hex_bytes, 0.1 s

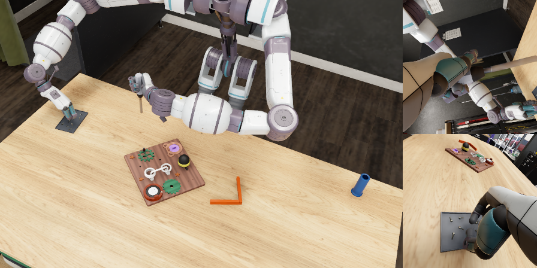R -559 1363 1389, 14 99 9, 71 -4 -71, 3, tips 24 41 133, 27 75 135, 9 54 93. L -263 1076 1284, -93 29 24, -20 16 -97, 0, tips 82 -119 97, 31 -41 81, 7 -45 72. Base. Camera 2149, 4 72 69, 100 -5 0

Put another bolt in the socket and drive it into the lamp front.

81B804827800800800F8F800800800800800800800800800800800800800800800FFF800800800800800800800800800800800800
